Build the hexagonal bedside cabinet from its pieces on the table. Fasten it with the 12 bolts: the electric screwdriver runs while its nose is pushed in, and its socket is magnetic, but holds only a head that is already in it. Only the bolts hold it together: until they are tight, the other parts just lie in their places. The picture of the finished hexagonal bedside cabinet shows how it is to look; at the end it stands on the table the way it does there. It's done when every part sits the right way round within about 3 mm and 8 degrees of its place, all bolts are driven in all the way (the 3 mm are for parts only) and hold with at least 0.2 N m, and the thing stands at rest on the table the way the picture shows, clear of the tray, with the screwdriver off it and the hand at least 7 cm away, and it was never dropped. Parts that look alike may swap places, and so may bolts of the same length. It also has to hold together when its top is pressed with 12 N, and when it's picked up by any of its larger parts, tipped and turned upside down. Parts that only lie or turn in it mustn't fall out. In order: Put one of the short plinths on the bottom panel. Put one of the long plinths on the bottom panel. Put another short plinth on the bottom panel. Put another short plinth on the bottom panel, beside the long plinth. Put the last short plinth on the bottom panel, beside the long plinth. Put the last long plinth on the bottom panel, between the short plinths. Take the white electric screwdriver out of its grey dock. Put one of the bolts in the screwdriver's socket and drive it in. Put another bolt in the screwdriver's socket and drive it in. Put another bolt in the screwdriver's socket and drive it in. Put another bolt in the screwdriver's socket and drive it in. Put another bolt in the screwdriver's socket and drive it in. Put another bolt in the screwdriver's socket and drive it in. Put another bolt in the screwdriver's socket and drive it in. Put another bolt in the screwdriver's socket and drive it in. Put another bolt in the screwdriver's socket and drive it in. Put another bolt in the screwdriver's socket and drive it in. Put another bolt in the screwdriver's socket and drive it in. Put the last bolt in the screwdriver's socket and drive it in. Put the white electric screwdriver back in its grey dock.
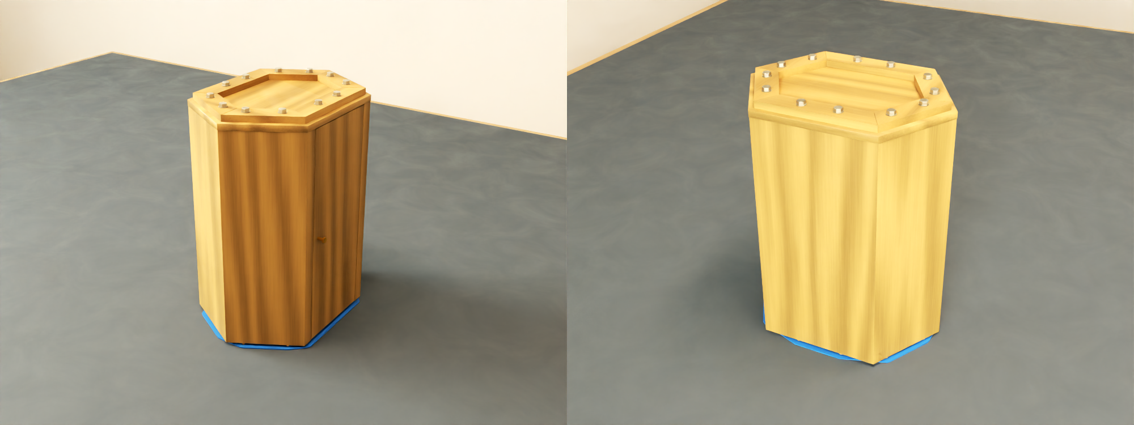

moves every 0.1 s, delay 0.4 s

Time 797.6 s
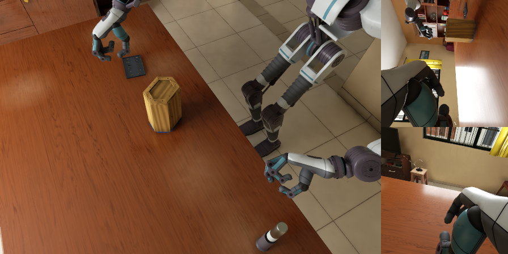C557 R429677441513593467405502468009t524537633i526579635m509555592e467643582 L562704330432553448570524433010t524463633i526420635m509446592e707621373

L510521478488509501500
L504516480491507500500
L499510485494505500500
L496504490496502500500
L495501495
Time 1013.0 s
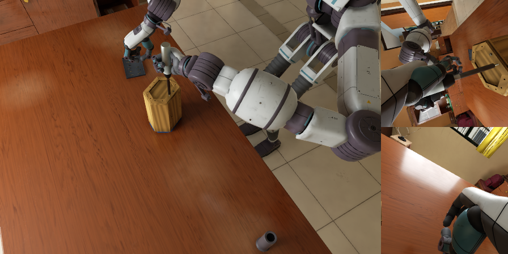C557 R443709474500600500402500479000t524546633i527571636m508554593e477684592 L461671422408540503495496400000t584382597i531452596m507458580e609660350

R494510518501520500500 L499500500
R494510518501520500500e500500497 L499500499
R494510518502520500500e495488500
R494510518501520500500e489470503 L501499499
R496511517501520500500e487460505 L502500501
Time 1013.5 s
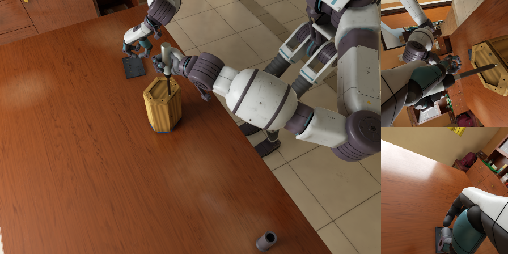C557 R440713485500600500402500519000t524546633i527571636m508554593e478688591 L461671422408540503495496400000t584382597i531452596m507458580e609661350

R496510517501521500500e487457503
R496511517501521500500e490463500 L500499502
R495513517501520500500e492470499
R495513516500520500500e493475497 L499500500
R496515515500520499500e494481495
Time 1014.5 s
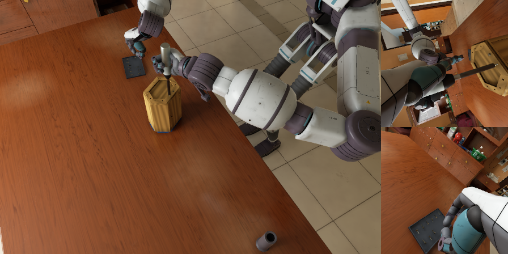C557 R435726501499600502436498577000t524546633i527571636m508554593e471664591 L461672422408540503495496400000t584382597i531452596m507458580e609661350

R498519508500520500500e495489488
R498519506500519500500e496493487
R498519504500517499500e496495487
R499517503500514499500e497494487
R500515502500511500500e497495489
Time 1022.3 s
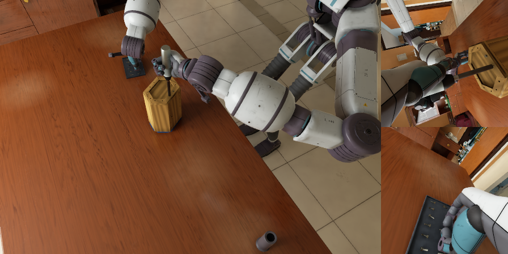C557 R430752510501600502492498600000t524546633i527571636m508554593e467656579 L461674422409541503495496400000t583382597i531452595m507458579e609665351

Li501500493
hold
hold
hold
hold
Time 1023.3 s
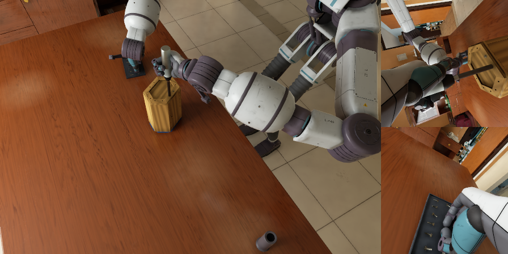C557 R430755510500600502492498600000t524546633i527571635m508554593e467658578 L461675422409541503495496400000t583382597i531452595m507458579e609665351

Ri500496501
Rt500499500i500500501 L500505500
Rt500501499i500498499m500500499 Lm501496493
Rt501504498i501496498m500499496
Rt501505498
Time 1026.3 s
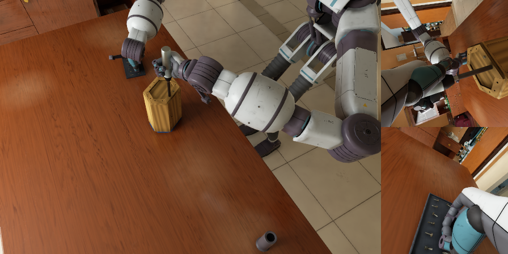C557 R430755510500600502492498600000t524550632i528566634m509555583e472675582 L461676422409541503495495400000t583381597i531454594m507460577e609665351

hold
hold
hold
hold
L500504500501500502500
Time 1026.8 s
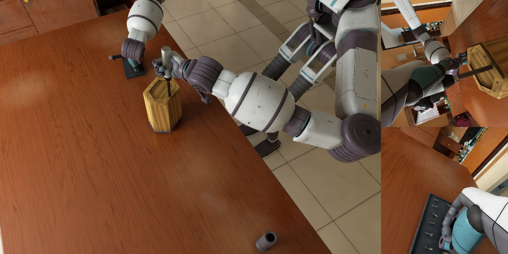C557 R430755510500600502492498600000t524550632i528566634m509555583e472675582 L461676422409541503495495400000t583381597i531454594m507460577e609665351

R500501500 L503503498502500504500
R500499500 L506501496504500508500
R500495500e498493502 L512499492508500512500
R501490500e497487502 L517498489510500516500
R504486500m500500499e496481502 L520499487511500518500e540539506
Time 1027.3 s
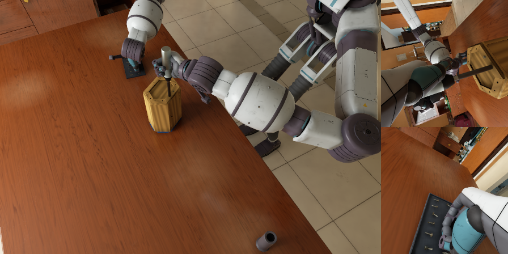C557 R430755510500600502492498600000t524550632i528566634m509555583e472675582 L461676422409541503495496400000t583381597i531454594m507460577e609666351

R505485500t501503499i501497499m500500498e495479502 L520499487511500519500e538542510
R505487500m500501497e496481502 L518501488510500517500
R504488500m500501497 L515502489509499514500
R503490500t500504498e498487501 L510500492506499510500
R502495501i500497498 L506497495504500506500
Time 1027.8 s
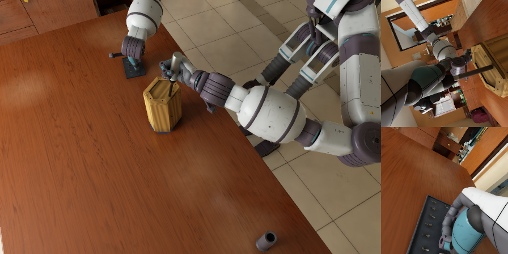C557 R431751510500600502492498600000t524550632i528566634m509555583e471670583 L467672418403522507494507400000t583381597i531454594m507460577e622676352

R501497500t501504498m500500499e498491499 L503494498
L502493499
L502492500500499501500
R500499500 L502493500
hold
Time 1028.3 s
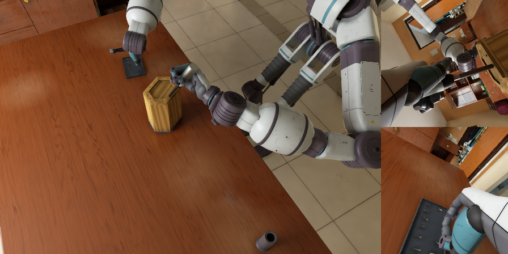C557 R433746510500600502492498600000t524550633i528566634m509556580e469663584 L474671413400501508492518402000t583381597i531454594m507460577e633694358

hold
hold
hold
hold
hold
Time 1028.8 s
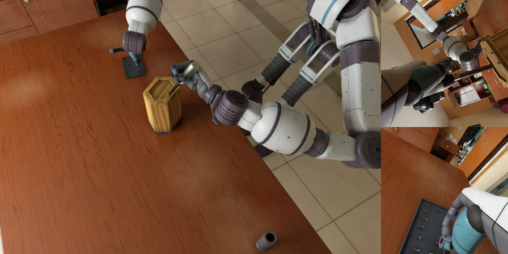C557 R433746510500600502492498600000t524550633i528566634m509556579e469662584 L475668413400499507493519402000t583381597i531454594m507460577e633694358

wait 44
Ri501496498
R500500500500499500500 L500499500499501499500
R500499500498498500500 L500496501
R500497501497496500500 L499492503499501498500
R500494501495492500500 L495487511498502497500
R500491501493489500500 L489484518497504496500
R500489502491487500500 L483482528495506495500
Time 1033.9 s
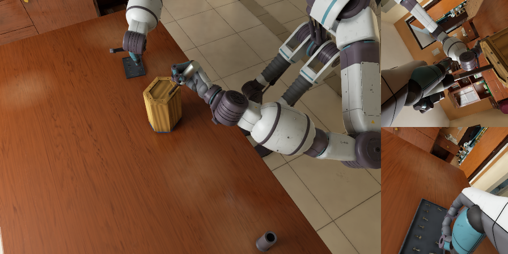C557 R433746510501600502491498600000t524550633i528566634m509556579e469662584 L475668413400499508492518402000t583381597i531454594m507460577e633694358

R501489502490484500500 L478482536494507493500
R500488502490483500500 L473484542493508492500
R500488502490483501500e509489530 L469487545493508492500
R501488501491483502500 L467491545493508492500
R502489499492482502500 L468493544493509492500e442470509
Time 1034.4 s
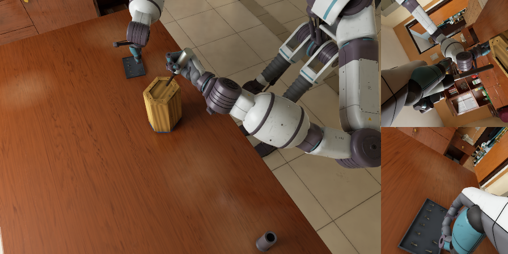C557 R433742510501600491474509596000t524550633i528566634m509556579e471659592 L469661422401505514486513402000t583381597i531454594m507460577e625686355

R502489499492482502500 L469494544493509492500
R501489499492482503500 L469495545493508492500
R502489500493482504500 L470497546493508492500
R502489499494482505500 L470497545493508492500
R502489498494482505500e512493522 L470498542493508492500
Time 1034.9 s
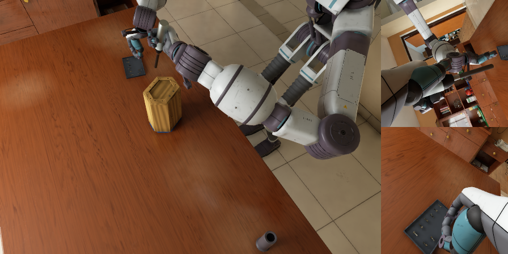C557 R433736509505597477445522581000t524550633i528566634m509556579e475655606 L453657445406519527473504404000t583381597i531454594m507460577e597671356

R502489498495482505500 L471500539494507493500
R502489498495482506500 L476503534495506494500
R502491498496482506500 L482508527495504495500
R503491497496482507500 L488507518496503496500
R503490497496482507500 L493506511
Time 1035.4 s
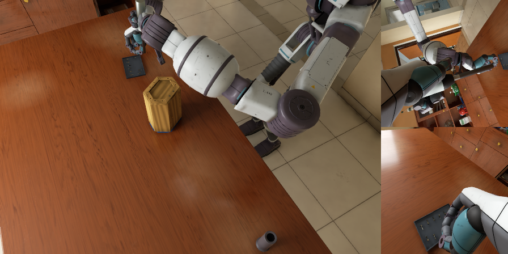C557 R434730508507595469421524556000t524550633i528566634m509556579e481652618 L438656468414534538459497409000t583381597i531454594m507460577e568660368

R504491497497482508500 L497506505499501498500
R503491497497482508500 L498505502
R503491497498483508500e510495515
R502491497498483509500
R503490496498483509500 L501499500499500500500
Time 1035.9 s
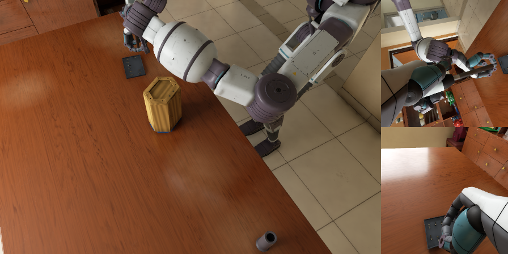C557 R435725506507594465405517526000t524550633i528566634m509556579e486651628 L430660479419541541453495412000t583381597i531454594m507460577e554656378

R504490497498483509500
R504491497499483510500
R503492497499484510500
R503492495499484510500
R503492496499484511500
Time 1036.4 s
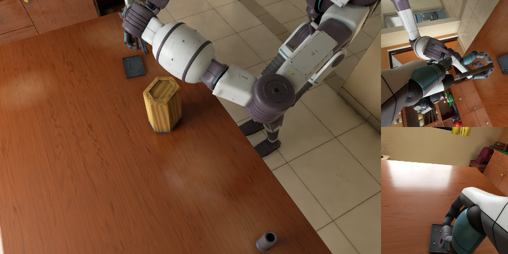C557 R437720504503594465400502495000t524550633i528566634m509556579e491649635 L430661480419541541453494412000t583381597i531454594m507460577e553657379

R504492496499484511500
R505492497499484511500e508496509
R505492496500484512500
R504492496500485512500
R504493495500485512500
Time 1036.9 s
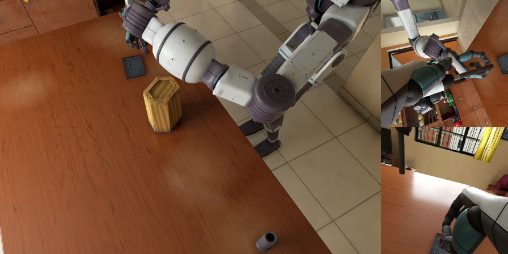C557 R438716502496593464407483466000t524550633i528566634m509556579e496649640 L430661479419541541453494412000t583381597i531454594m507460577e553657379

R505493495500485512500
R505493495500485513500
R505492495499485513500
R505493495499486513500
R504493495500486513500
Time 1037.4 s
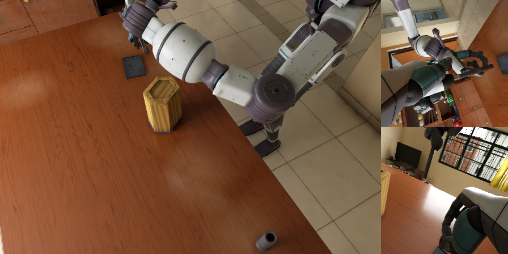C557 R440712500486592462426466443000t524550633i528566634m509556579e499648644 L430661479419541541453494412000t583381597i531454594m507460577e553657379

R504494495500486513500
R504493496500486514500
R505494496500487514500
R504494496500487514500
R504495495499487514500
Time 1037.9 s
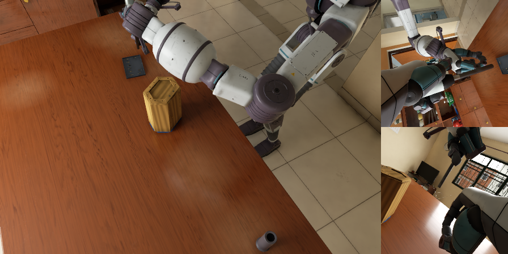C557 R442708497475587458453451427000t524550633i528566634m509556579e501648646 L430661480419541541453494412000t583381597i531454594m507460577e553657379

R504495495499487514500
R504495495499487514500
R503494495499487515500
R504495495499487515500
R504495494499487515500
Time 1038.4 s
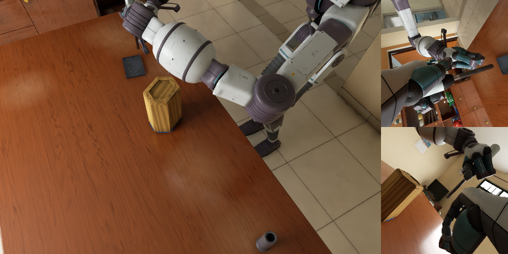C557 R444705494465579450485443419000t524550633i528566634m509556579e502648647 L430661479419541541453494412000t583381597i531454594m507460577e553657379

R504494494499488515500
R503495494499488515500
R503496494498488515500
R503496493498488515500
R503496493498488515500
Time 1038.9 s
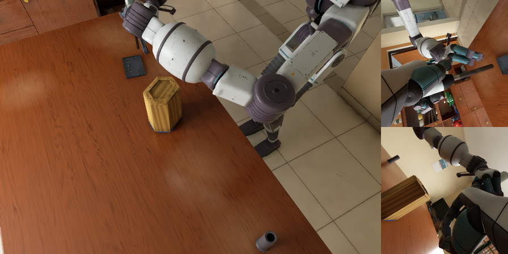C557 R445701491457568440519442421000t524550633i528566634m509556579e502651646 L430661480419541541453494412000t583381597i531454594m507460577e553657379

R503496493498488515500
R503497493497488515500
R502497493497488515500
R501497493497488515500
R500498493497488515500
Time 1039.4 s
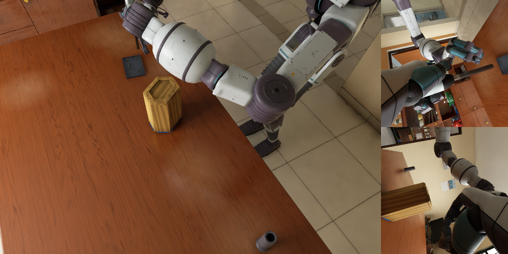C557 R447698487454553429550449430000t524550633i528566634m509556579e501655644 L430661480419541541453494412000t583381597i531454594m507460577e553657379

R500499493496488514500
R500499492496488514500
R499499492496489515500
R499499491495489515500
R499501491495489514500
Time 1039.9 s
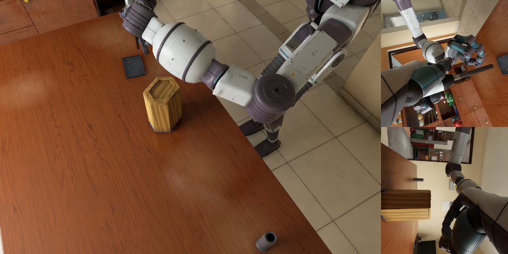C557 R448696483460535415578465448000t524550633i528566634m509556579e497659639 L430661480419541541453494412000t583381597i531454594m507460577e553657379

R498502490496489512500
R497501490497492510500
R497501491497494507500
R498501494498497504500
R498500496500499502500t502504498
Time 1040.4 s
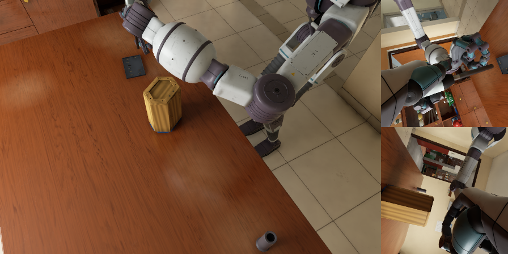C557 R448696478470520407592481466000t524550633i528566634m509556579e493663634 L430661480419541541453494412000t583381597i531454594m507460577e553657379

hold
hold
R501501500500500500500
hold
R500500500
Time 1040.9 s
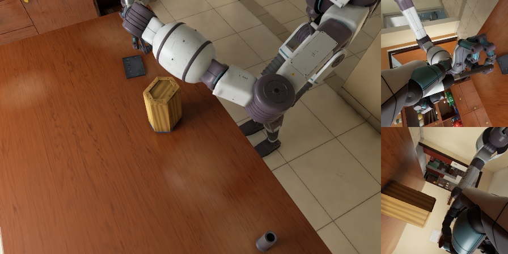C557 R447696475475514404596489473000t525550633i528565634m509556579e489666628 L430661480419541541453494412000t583381597i531454594m507460577e553657379

Rt501504498
hold
hold
hold
hold
hold
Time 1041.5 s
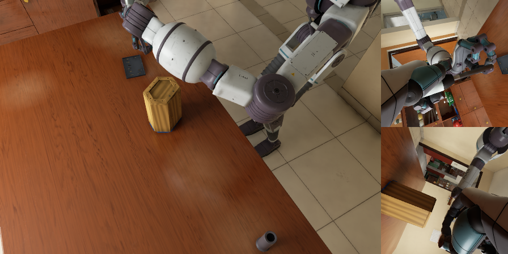C557 R447696475475514404596489473000t525550633i528565634m509556579e489666628 L430661479419541541453494412000t583381597i531454594m507460577e553657379

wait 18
R500500499
R498499497500501500500
R496499495500502500500
R494499494499503500500
R494499494499503500500
R496499496
R498497497
R499497498
R500497499
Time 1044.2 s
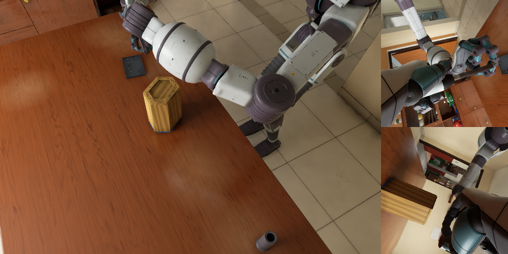C557 R445696473472514405595489471000t525550633i528565634m509556579e488667627 L430661479419541541453494412000t583381597i531454594m507460577e553657379

R501498499
R501498499
hold
R500499500
hold
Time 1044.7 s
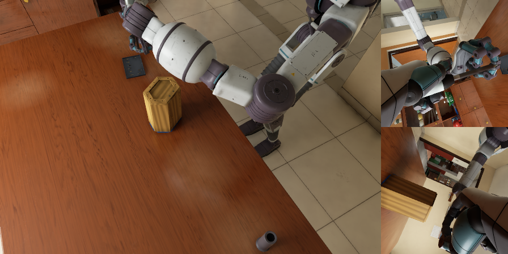C557 R444694471471513405595489470000t525550633i528565634m509556579e488667626 L430661479419541541453494412000t583381597i531454594m507460577e553657379

R500499500
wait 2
R501499499
hold
R502499501
R501500502500501500500t500504498
R500500502500502500500
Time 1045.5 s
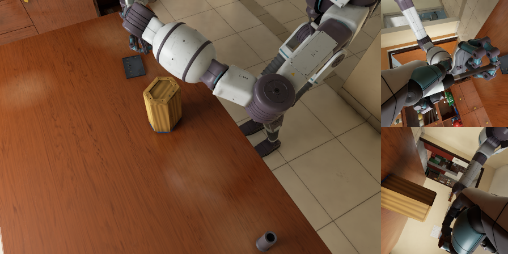C557 R444694471471513405595489470000t525550633i528565634m509556579e488667626 L430661479419541541453494412000t583381597i531454594m507460577e553657379

R499500500500503500500
R499499499500504500500
R500499498500505500500e502496503
R502500499500505500500
R502499500500504501500
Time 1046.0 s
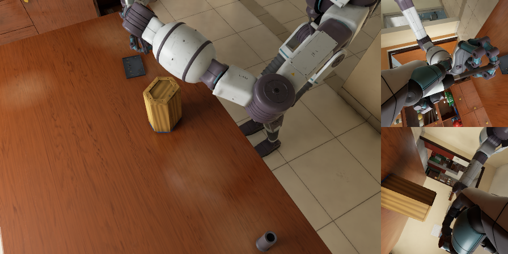C557 R444694471469514406594489468000t525550633i528565634m509556579e488667627 L430661480419541541453494412000t583381597i531454594m507460577e553657379

R502501502
R500499502500499500500
R499500501500495500500
R498500500500492500500
R497500499500491500500
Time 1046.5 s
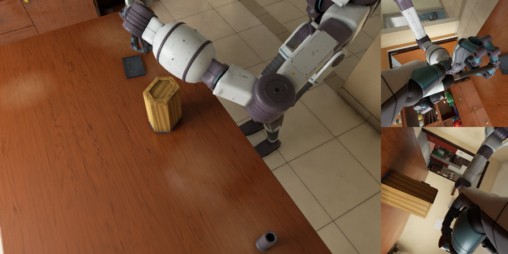C557 R444694471462513408591489461000t525550633i528565634m509556579e489666629 L430661479419541541453494412000t583381597i531454594m507460577e553656379

R498500499500491500500
R499500499500492500500
R500500500501494500500
R501499500501496500500
R501499500500497500500
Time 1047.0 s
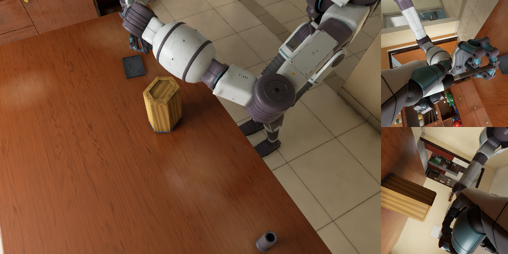C557 R444694471473513405595489471000t525550633i528565634m509556579e488666626 L430661479419541541453494412000t583381597i531454594m507460577e553656379

hold
hold
R500501500 L500499500
R500502500
hold
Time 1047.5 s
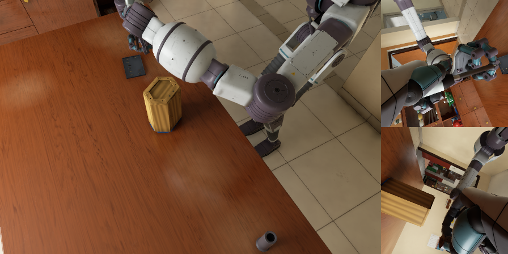C557 R444693471481514403597490480000t524550633i528565634m509556579e485666622 L430661480419541541453494412000t583381597i531454594m507460577e553656379

hold
R500500500i500497499
hold
Rt501504498
hold
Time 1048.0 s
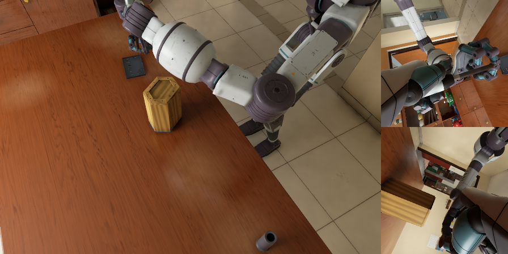C557 R444694471481514403597489480000t524550633i528565634m509556579e485666622 L430661480419541541453494412000t583381597i531454594m507460577e553656379

hold
R500500500500501500500
R501499500500505500500
R502499500500510500500
R502498501500511500500
R502499502500508500500
R500499501500506500500
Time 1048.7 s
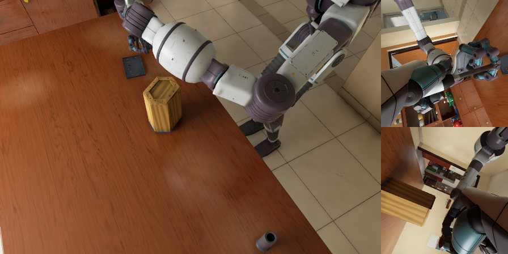C557 R444694471480514403597489478000t524550633i528565635m509556579e485666622 L430661479419541541453494412000t583381597i531454594m507460577e553656379

R499500499500506500500
R500500498500506500500
R502499499500506500500
R503499500
R503499501
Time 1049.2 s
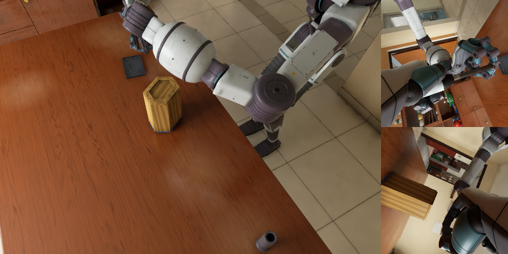C557 R444694471466514407593489464000t524550633i528565635m509556579e489666628 L430661480419541541453494412000t583381597i531454594m507460577e553656379

R501500502500499500500
R499500501500497500500
R498500500500494500500
R498499499500491500500
R498500499500490500500
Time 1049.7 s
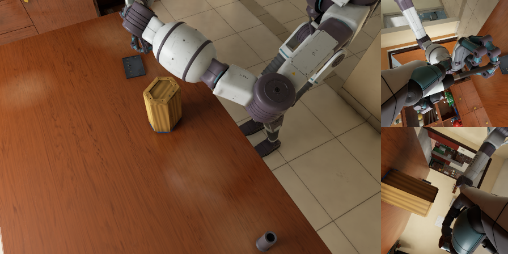C557 R444694471460514410590489458000t524550633i528565635m509556579e490666630 L430661480419542541453494412000t583381597i531454594m507460577e553656379

R499500498500490500500
R500500499500491500500
R500499501500492500500e493497491
R500499502500493500500
R499499501500495500500
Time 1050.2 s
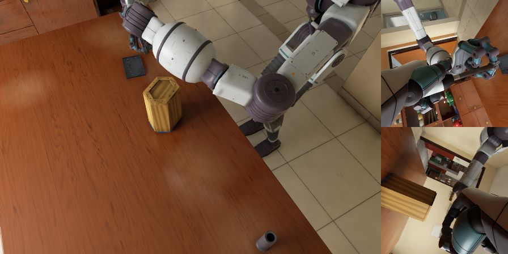C557 R444694471473514405595489472000t525550633i528565635m509556579e487666625 L430661479419541541453494412000t583381597i531454594m507460577e553656379

R499499500500497500500
hold
R500499499500500500500
R500500500500502500500
R500501500
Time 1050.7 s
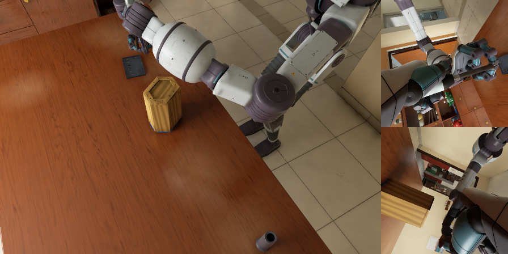C557 R444693471483514402598489482000t524550633i528565635m509556579e485666622 L430661479419541541453494412000t583381597i531454594m507460577e553656379

hold
R500502500
R500503500
hold
hold
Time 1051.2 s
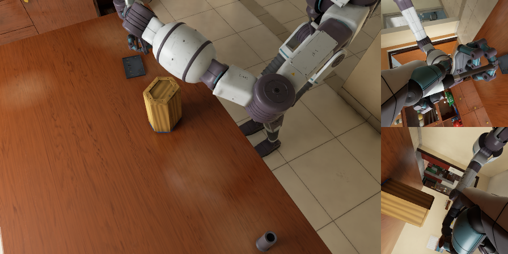C557 R444693471482513403598489481000t524550633i528565635m509556579e485666622 L430661480419541541453494412000t583382597i531454593m507460577e553657379

Rt501503499i501498499m500500501
Rm500499502
Ri500498499m500499503
hold
Rm500500502
hold
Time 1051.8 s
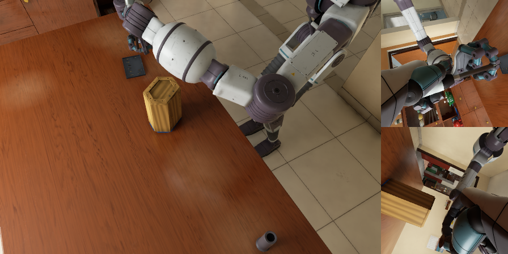C557 R444694471482514403598489481000t524550633i528565635m509556579e485666622 L430661479419541541453494412000t583382597i531454593m507460577e553657379

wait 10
Rt500502499
hold
hold
hold
hold
hold
hold
hold
hold
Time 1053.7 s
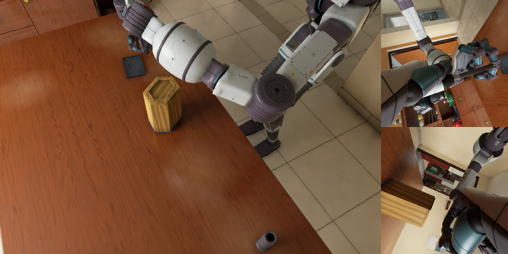C557 R444694471482514403598489481000t524551633i528566635m509555583e485666622 L430661479419541541453494412000t583382597i531454593m507460577e553656379

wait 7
Rt500501499i500499499
Rt500501500i500499500
Rt500499500i500501500
hold
Rt500498500i500502500
Rt500498500
Rt500495500i499505500
Rt500495500i499506500m500499505
Rm500500507
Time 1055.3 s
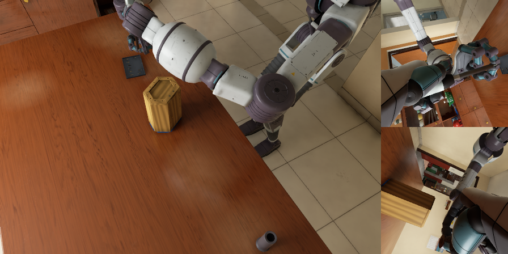C557 R444694471482513403598489481000t524550633i528567635m509555583e485666622 L430661479419541541453494412000t583381597i531454593m507460577e553656379

Rt500498500m500500507
Rm500499504
Rm500500503
R500500501
R501500503 L500497500
